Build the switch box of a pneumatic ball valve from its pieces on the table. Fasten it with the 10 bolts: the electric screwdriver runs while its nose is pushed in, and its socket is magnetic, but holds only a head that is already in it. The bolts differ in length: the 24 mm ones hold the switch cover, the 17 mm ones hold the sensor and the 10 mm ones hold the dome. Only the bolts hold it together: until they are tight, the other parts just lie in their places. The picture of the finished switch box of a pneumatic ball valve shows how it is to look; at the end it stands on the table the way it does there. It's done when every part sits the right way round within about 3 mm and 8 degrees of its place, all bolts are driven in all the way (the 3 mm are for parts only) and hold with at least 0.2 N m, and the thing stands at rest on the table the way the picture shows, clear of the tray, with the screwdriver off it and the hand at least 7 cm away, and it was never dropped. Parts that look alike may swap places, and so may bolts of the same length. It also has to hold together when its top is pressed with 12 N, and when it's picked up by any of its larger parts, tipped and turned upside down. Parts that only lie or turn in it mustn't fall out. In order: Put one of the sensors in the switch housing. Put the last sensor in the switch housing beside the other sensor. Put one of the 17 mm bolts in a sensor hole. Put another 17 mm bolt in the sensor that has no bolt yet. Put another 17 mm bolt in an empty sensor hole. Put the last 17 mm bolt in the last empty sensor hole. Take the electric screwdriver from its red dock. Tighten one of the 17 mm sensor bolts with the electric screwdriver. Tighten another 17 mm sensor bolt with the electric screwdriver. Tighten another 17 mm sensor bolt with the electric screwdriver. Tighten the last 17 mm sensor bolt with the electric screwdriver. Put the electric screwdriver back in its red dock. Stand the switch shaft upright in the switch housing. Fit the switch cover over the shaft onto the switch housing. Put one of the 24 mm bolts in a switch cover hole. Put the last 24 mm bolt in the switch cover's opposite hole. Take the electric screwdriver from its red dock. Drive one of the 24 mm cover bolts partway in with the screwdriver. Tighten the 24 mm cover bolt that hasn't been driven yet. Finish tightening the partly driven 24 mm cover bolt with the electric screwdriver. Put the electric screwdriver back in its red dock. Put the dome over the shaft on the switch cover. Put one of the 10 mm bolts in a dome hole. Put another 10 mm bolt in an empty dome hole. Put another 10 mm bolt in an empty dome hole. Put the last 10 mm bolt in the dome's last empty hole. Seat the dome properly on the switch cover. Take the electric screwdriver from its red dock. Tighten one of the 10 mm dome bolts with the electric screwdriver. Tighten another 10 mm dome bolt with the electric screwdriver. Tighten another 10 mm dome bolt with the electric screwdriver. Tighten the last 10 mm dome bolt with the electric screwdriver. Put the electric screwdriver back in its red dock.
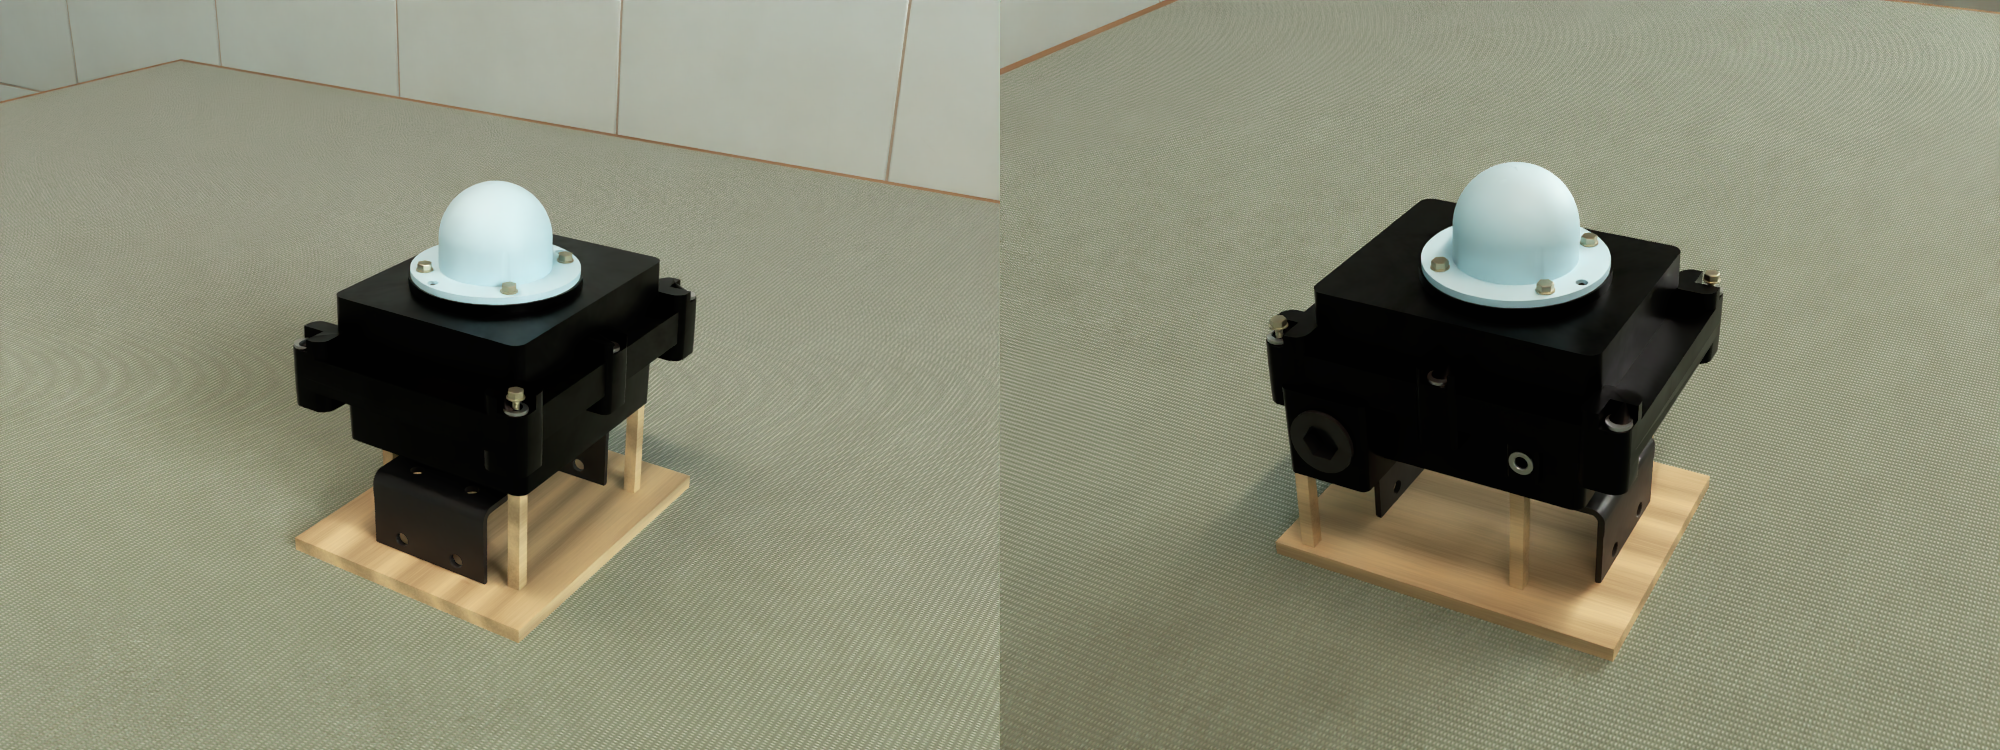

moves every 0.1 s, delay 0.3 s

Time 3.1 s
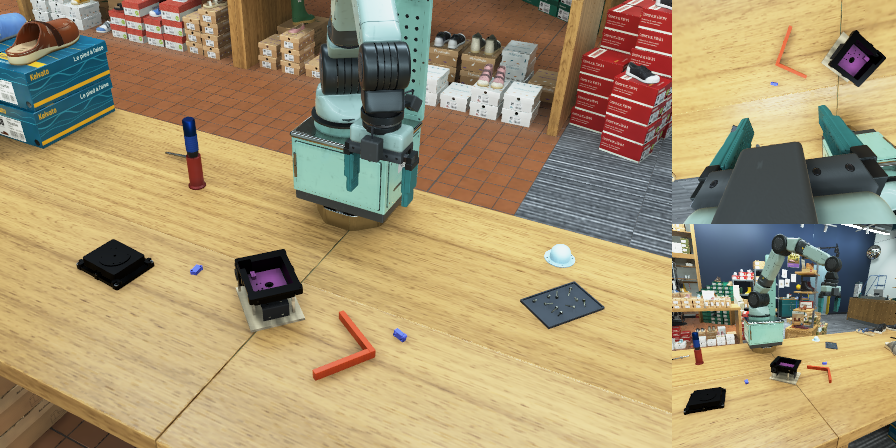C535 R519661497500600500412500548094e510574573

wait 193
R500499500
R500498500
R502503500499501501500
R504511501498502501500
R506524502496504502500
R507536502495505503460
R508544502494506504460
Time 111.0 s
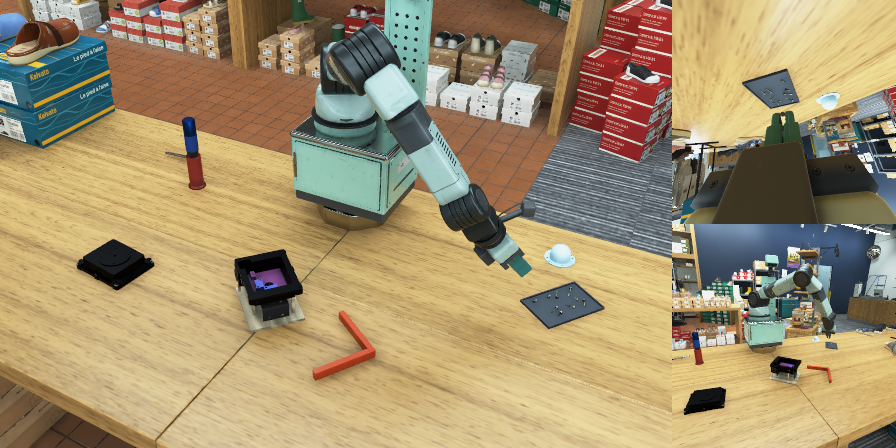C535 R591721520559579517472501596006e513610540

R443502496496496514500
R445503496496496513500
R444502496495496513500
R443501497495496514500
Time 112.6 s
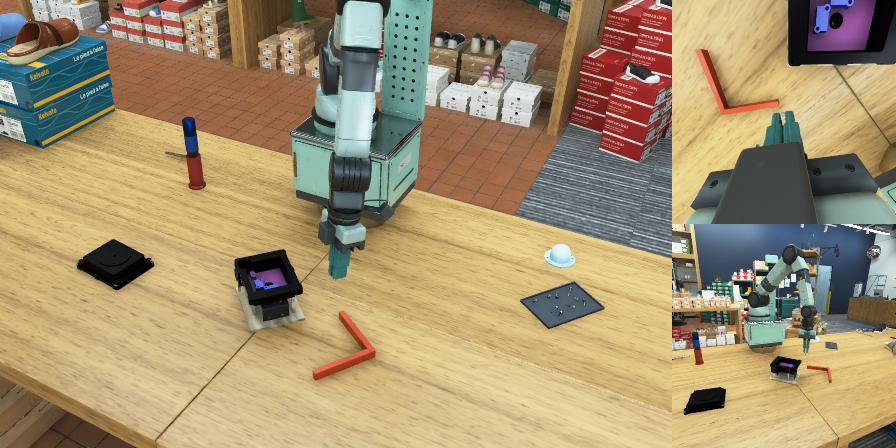C535 R494721517485598491451501587006e513589555

R453503506493497511500
R461507505494497509500
R473510503496498507500
R485512502497499505500
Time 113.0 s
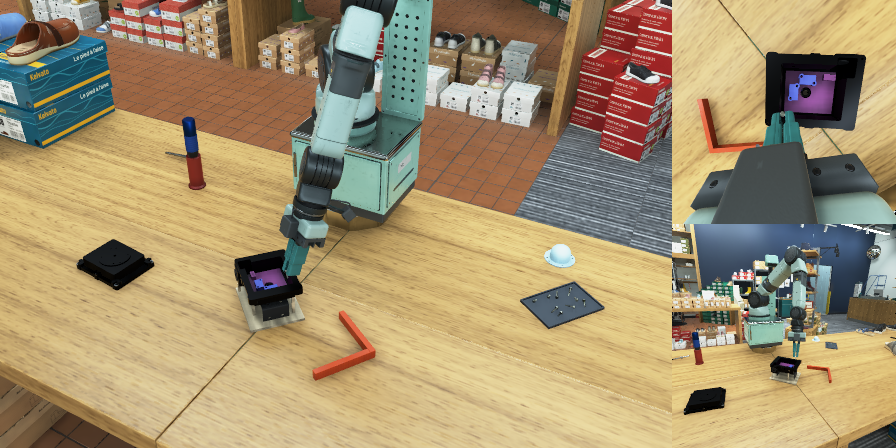C535 R471721519468593480446500584006e516593551

R494511501
R498508500
R499505500
hold
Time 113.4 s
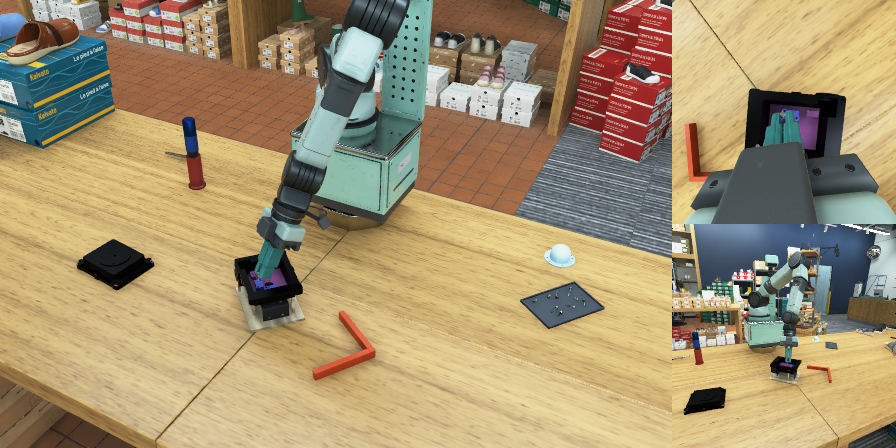C535 R461725520461589474444500583006e518599547

hold
hold
hold
hold
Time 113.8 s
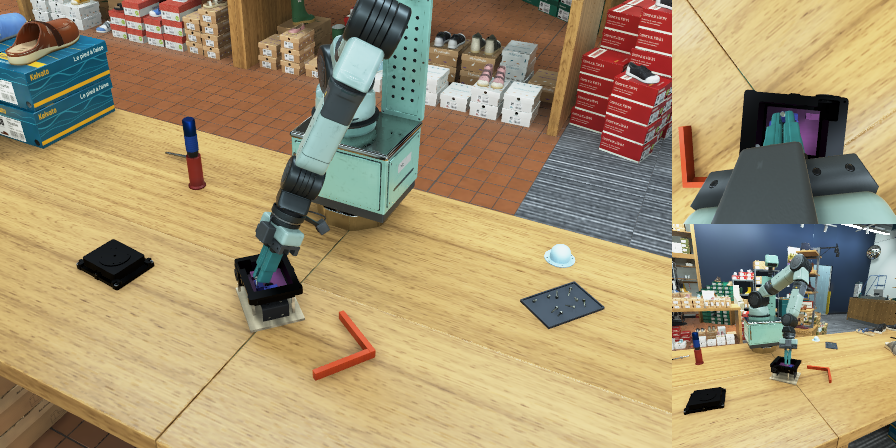C535 R461727520461588474444500583006e518602545

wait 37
R501500499
R501500498
hold
R500501499
hold
R500501500
R500501500
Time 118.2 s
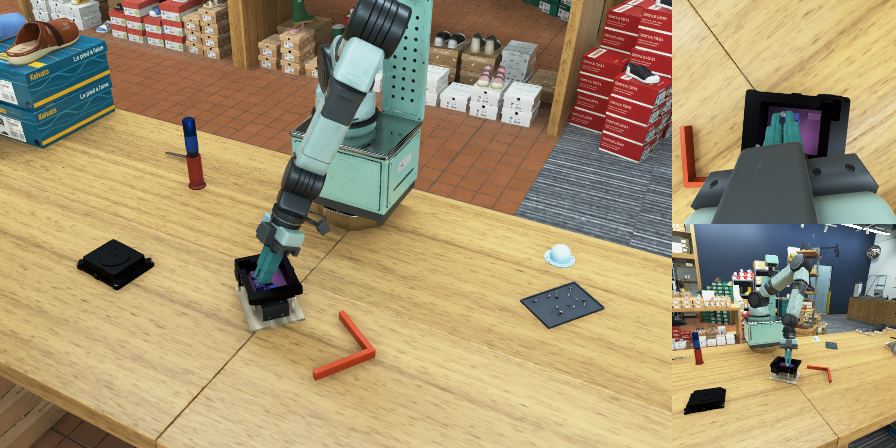C535 R461727520461588474444500583006e518602545

hold
R500501499
hold
R500501500
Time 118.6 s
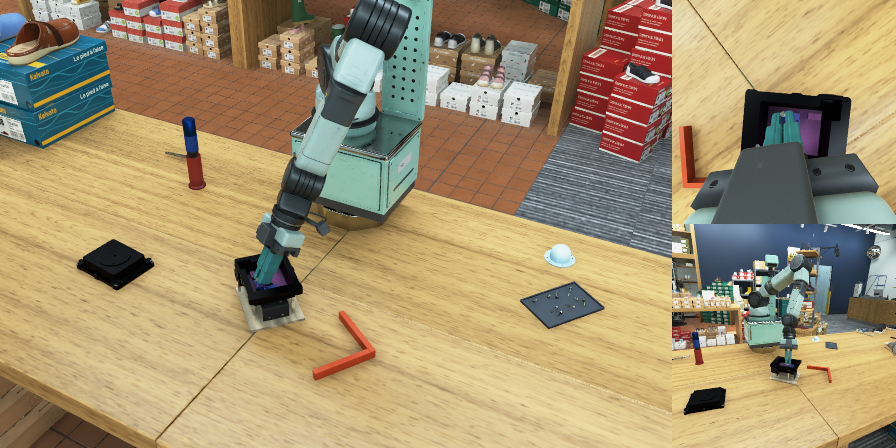C535 R461728519461588474444500583006e518602545

R500501500
R500502500
R500503500
R500503500
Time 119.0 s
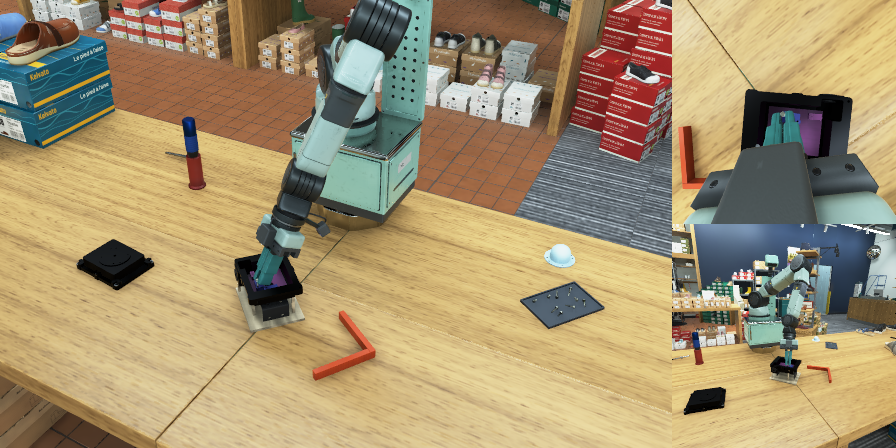C535 R461728519461588474444500583006e518603544

hold
hold
R500500500
hold
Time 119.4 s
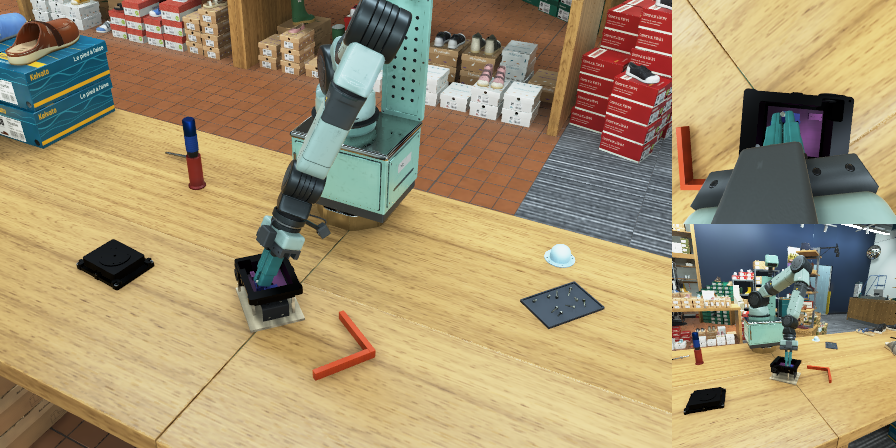C535 R461729519461588474444500583006e518604544

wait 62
R500500500500500500514
R500500500500500500504
hold
hold
hold
hold
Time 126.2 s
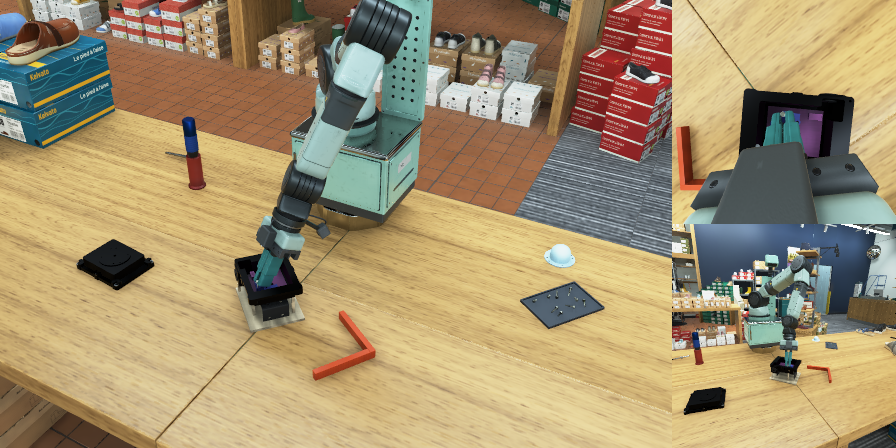C535 R461729519461588474444500583010e518604544

hold
R500498500
R500495500
R501490500
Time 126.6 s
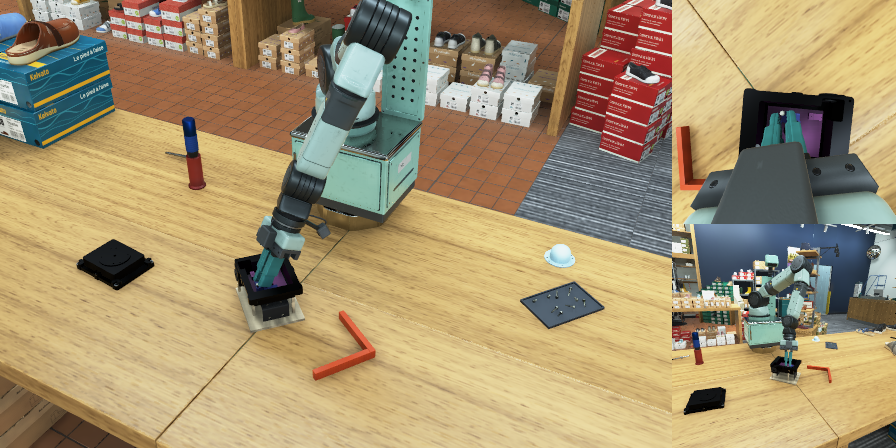C535 R461729519461588474444500583010e518604544

R502487500500501499500
R507486499501504498500
R513488499502507497500
R521493499503511495500
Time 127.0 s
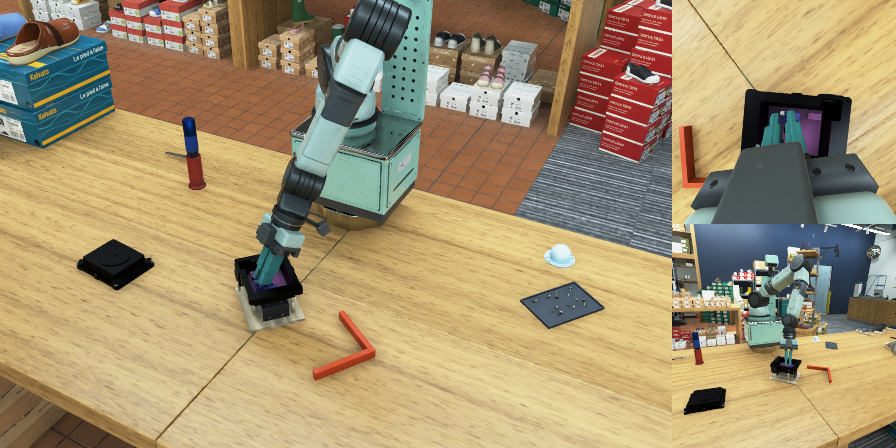C535 R461727519461588474444500583010e518602545

R528497499504514494514
R532499499504515493500
R534501500503516492500
R535502500502516491500
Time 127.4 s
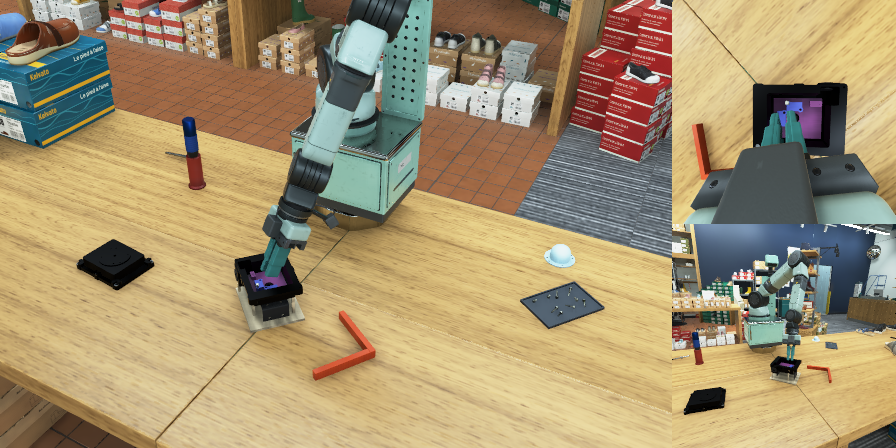C535 R468722519464591481455500589010e520595551

R535501499502516491500e500496504
R535499499502516492500
R536499499501516492500
R537500499501516491500
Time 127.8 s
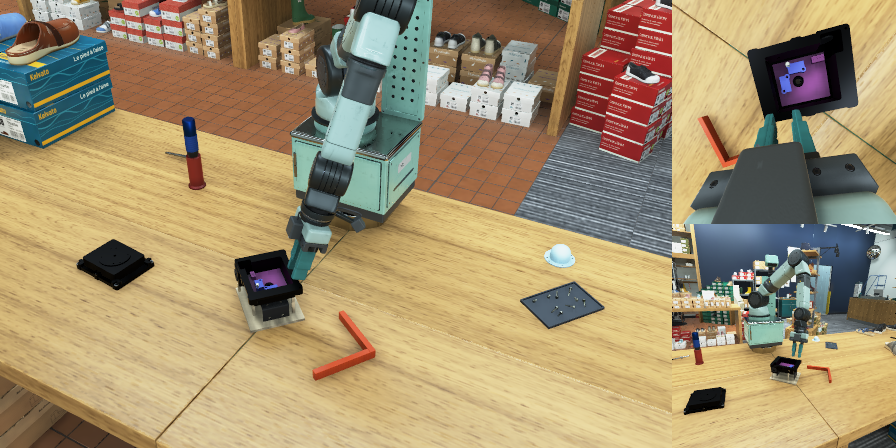C535 R483722519472596493477501597024e522593553

R537500499500517491500
R536499499499516491500
R535499499499516491500
R535499498499516491500e496497502
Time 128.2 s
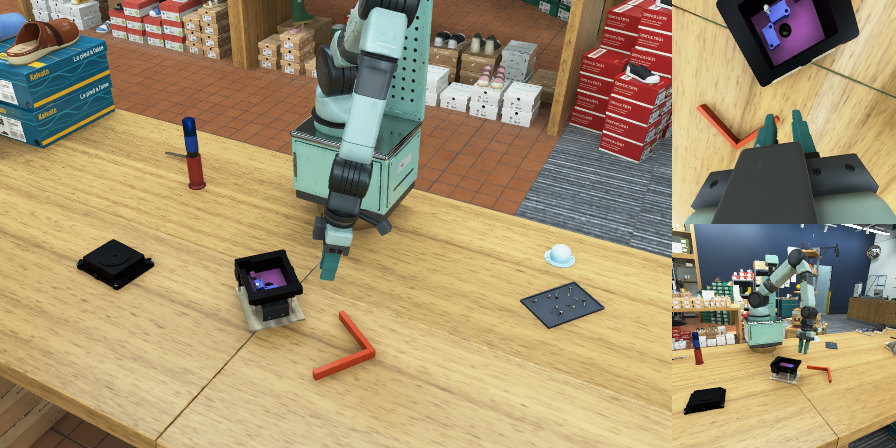C535 R499722518483599500502500600024e524592554

R536500497498516491500
R536500496497517491500
R537501497497516492500
R538501498496516492500
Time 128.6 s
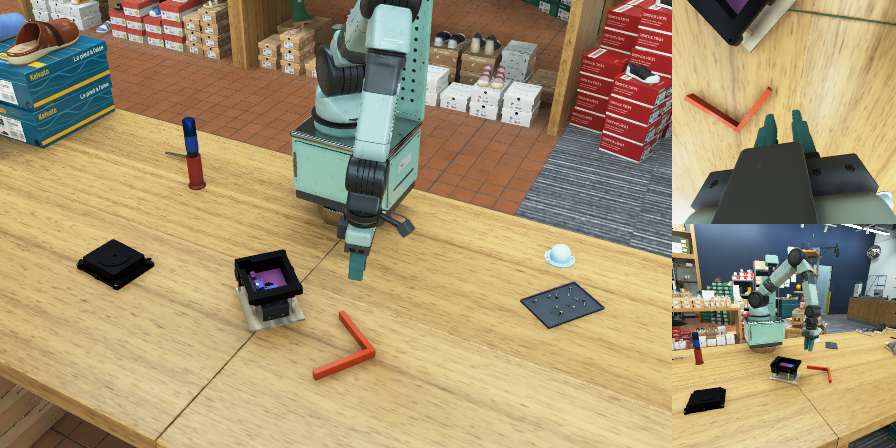C535 R514722518496600501526500597024e524591555

R537501499496516492500
R537500499496516492500
R536500499495516493500
R536499498494517493500
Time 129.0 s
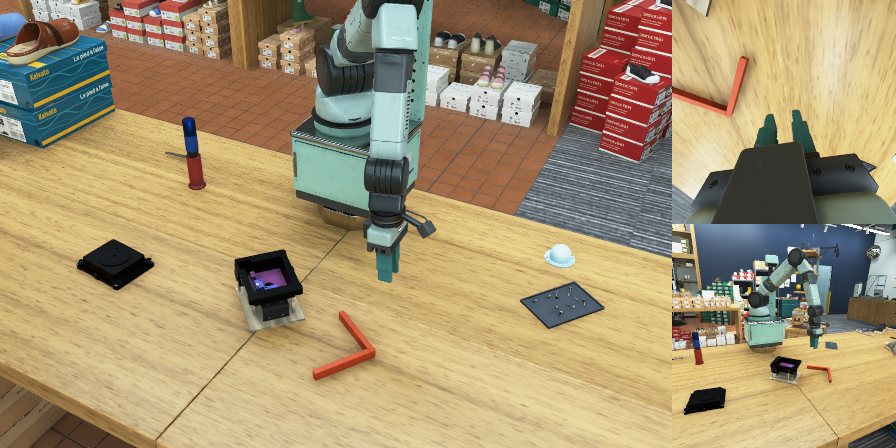C535 R528722517507600496546500589024e525591556

R536499498494516494500
R536499499494516494500
R536500500493516494500
R534500498493516495500
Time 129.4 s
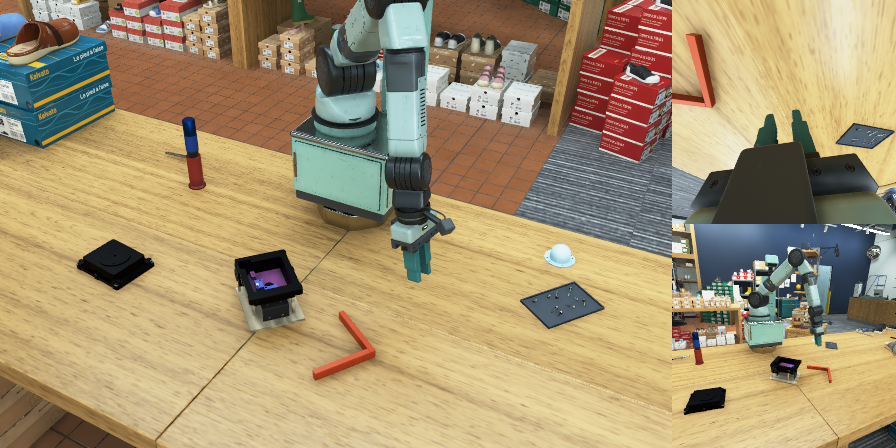C535 R546722516516598485569500572024e527590557

R535500498493516495500
R534499498492516495500
R533498498492516496500e512509496
R535498499492517496500
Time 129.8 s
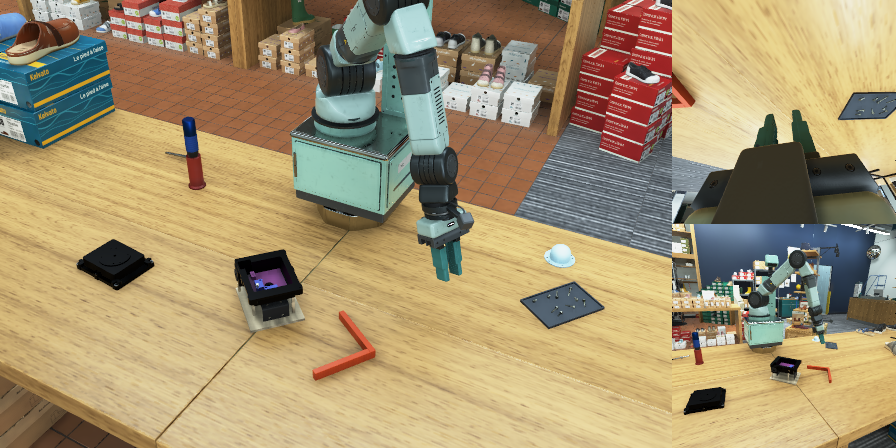C535 R561722516518594471584500554024e527592554

R535498500492516497500
R534499500492516498500
R536498499491516498500
R534499500491516499500
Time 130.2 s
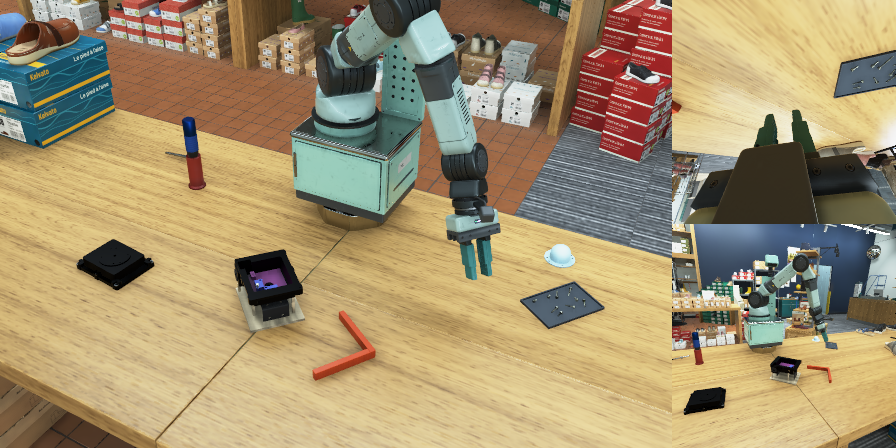C535 R576721515514589457595500531024e534597554

R533499502491516499500
R532499502491517500500
R530499502491516500500
R530502502491516501500
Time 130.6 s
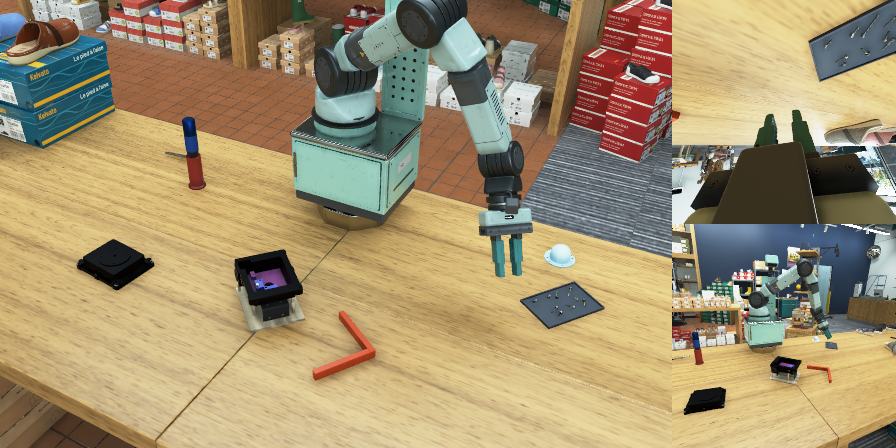C535 R591721515504582443600500508024e549603557

R529506502491516501500
R524512502491516502500
R520518502491517502500
R516525502492516503500
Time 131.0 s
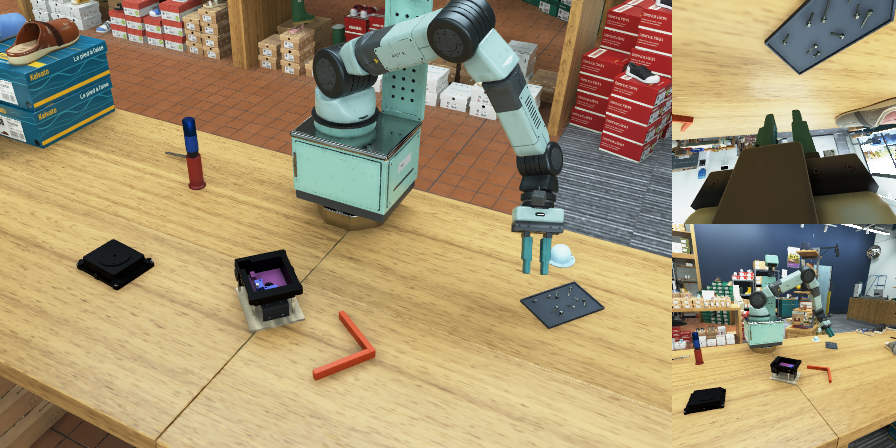C535 R602721516490575435599500486024e560610560

R514529501492515503500
R512528501493514503500
R509523500494513503500
R506515500495509502500
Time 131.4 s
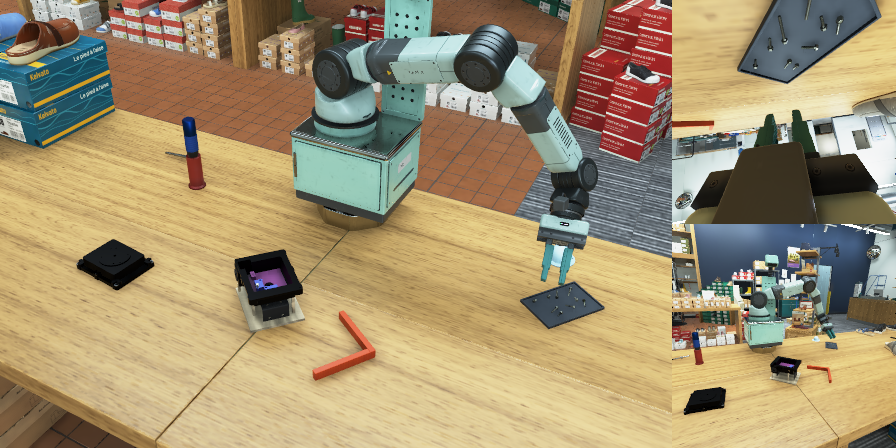C535 R611728517471566431593500462024e574628565

R504510500497505502500
R502505500
hold
hold
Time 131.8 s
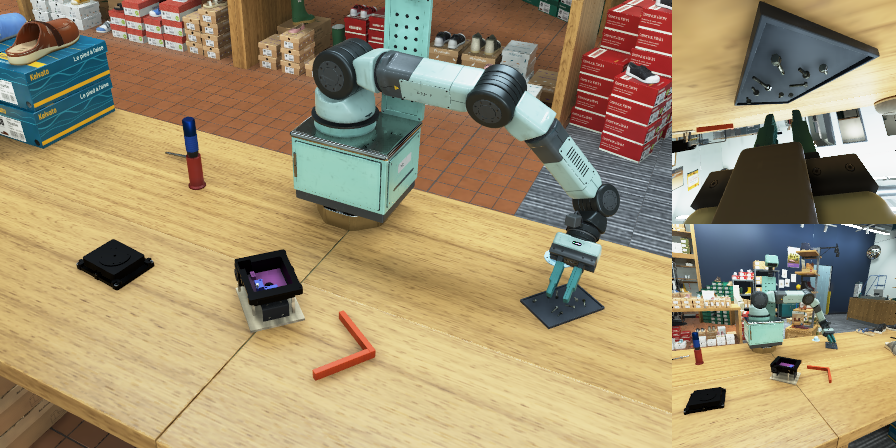C535 R615738517456559432584500446024e582649570

hold
hold
hold
hold
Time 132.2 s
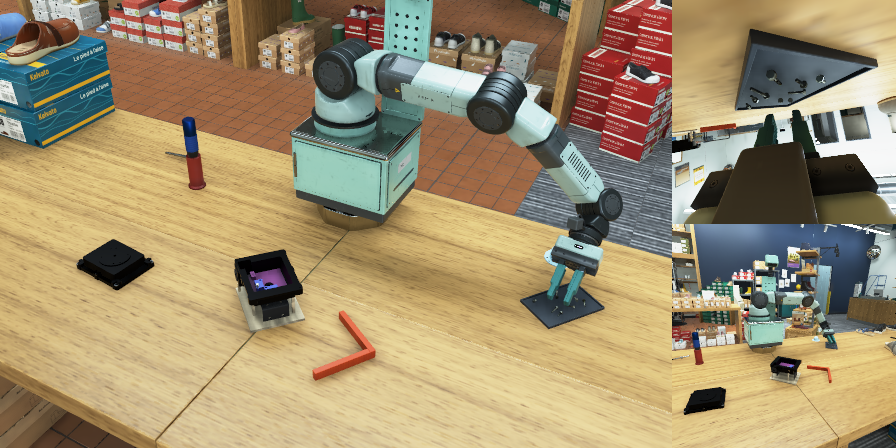C535 R616739517454557432583500444024e583652571

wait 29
R500500500500500500487
R500501500
R500503500500499500500
R500505500
R500507500500498500500
R500507500500498500500
R500507500
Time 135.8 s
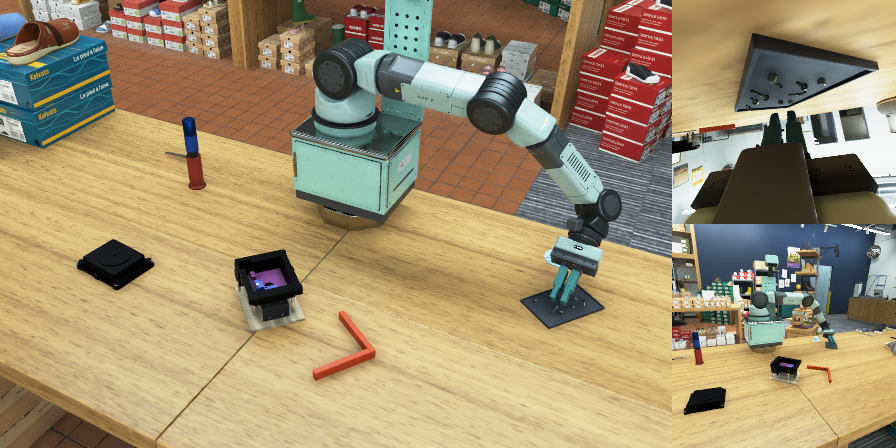C535 R616740517455557432583501445011e583652571

R500506500
R500505501
hold
hold
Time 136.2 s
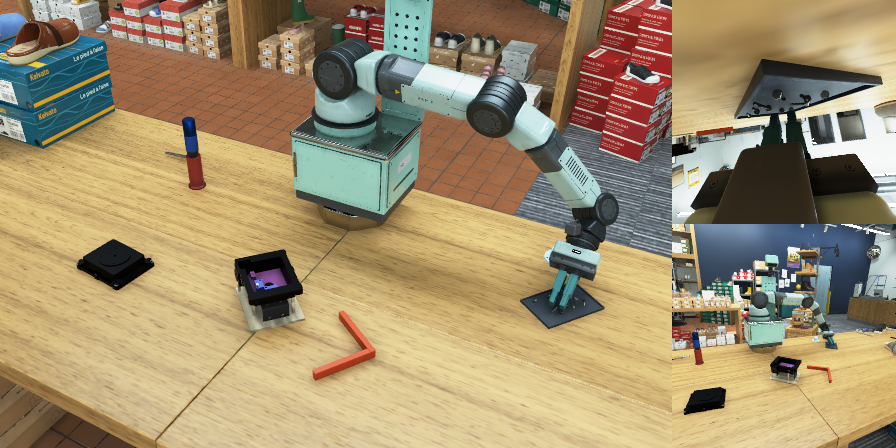C535 R616743517456557431584501446011e583654571

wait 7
R500500500500500500489
hold
hold
hold
hold
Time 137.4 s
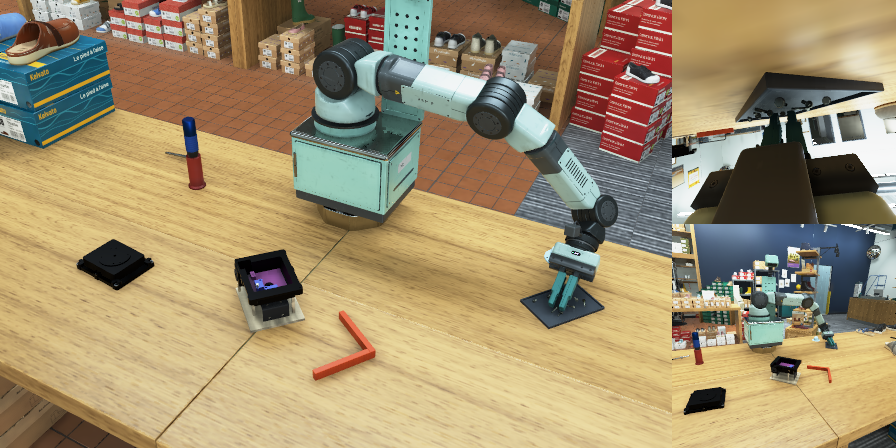C535 R616744517456557431584501446011e583655571

R500498500
R501495501
R504494502500501500500
R505496503500502500500
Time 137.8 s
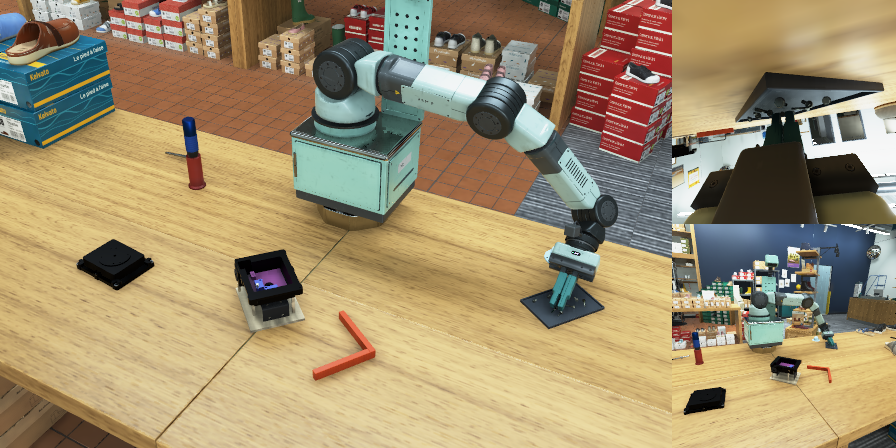C535 R616744517456557431584501447006e583655571

R504501503500502500500
R502504502
R501505500500501500500
R500504499
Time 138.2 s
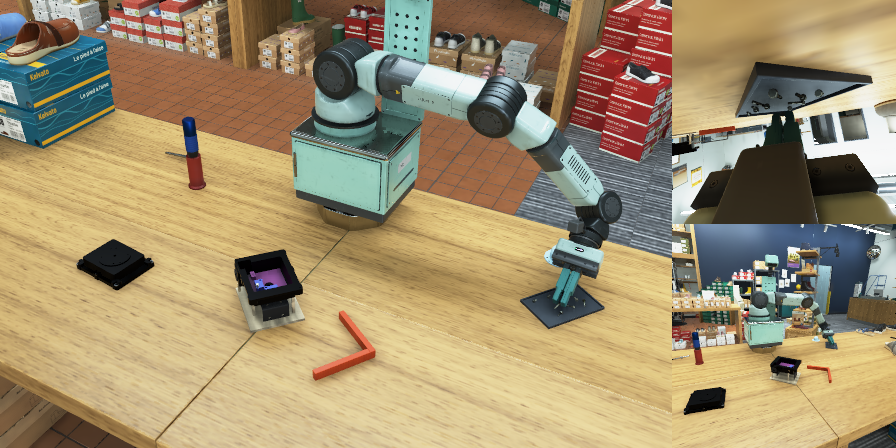C535 R617742518455557432583500445006e583655572

hold
hold
hold
hold
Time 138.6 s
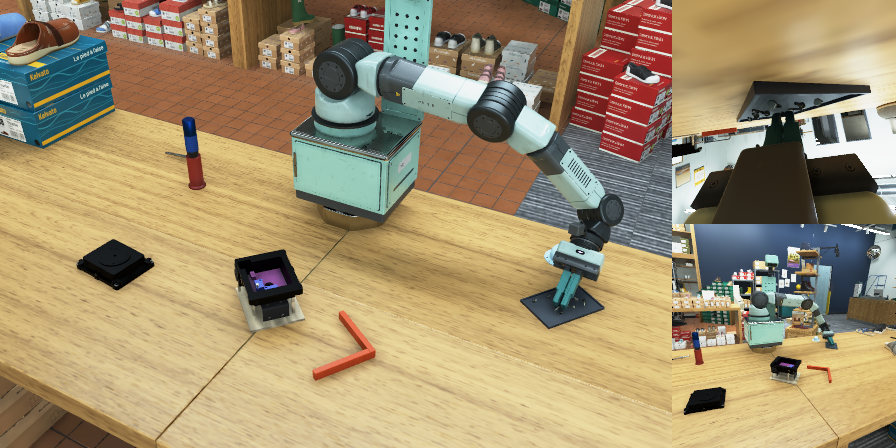C535 R617744518454558432583501444006e584658573

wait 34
R500500500500500500514
R500500500500500500505
hold
hold
hold
hold
